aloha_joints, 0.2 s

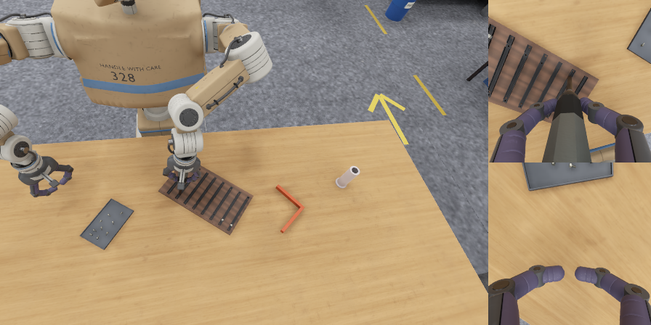R joints 117 42 -120 113 -71 11 -152, 371 -302 851, 0 0 -100, 66 -75 0, 11, tips 0 -14 130, 0 14 131. L joints 120 5 -120 84 -56 33 -106, 424 78 899, -5 -14 -99, -16 -98 15, 23, tips 0 19 145, 0 -21 146. Torso joints 420. Base. Camera 785 117 1637, -46 21 -86, 20 97 12
[2.088, 0.084, -2.096, 1.472, -0.977, 0.582, -1.846, 0.18, 0.000, 0.019, 0.145, 0.000, -0.021, 0.146, 2.035, 0.729, -2.086, 1.974, -1.240, 0.194, -2.661, 0.09, 0.000, -0.014, 0.130, 0.000, 0.014, 0.131, 0.420, 0.000, 0.000, 0.000]

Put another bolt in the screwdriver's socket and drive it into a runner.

[2.049, 0.239, -2.080, 1.547, -0.903, 0.547, -1.892, 0.06, 0.000, -0.002, 0.136, 0.000, 0.014, 0.129, 2.034, 0.729, -2.087, 1.972, -1.239, 0.194, -2.664, 0.09, 0.000, -0.014, 0.130, 0.000, 0.013, 0.131, 0.420, 0.000, 0.000, 0.000]
